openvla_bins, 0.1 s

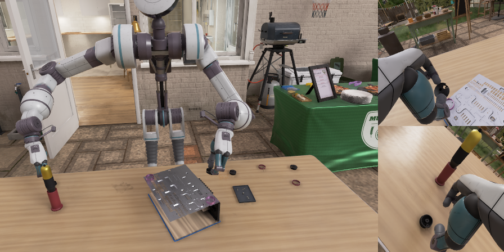R -698 240 1206, 1 91 43, 46 37 -80, 29, tips 24 24 133, 24 92 135, 9 54 93. L 89 174 947, -29 93 23, -14 -27 95, 14, tips 24 -33 134, 26 -81 135, 9 -55 83. Base. Camera 782, -1 -91 -42

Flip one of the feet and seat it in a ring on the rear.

128 128 128 128 128 128 61 128 128 128 128 128 128 128 128 128 129 133 129 131 128 121 24 128 128 128 128 128 128 128 128 128 128 128 128
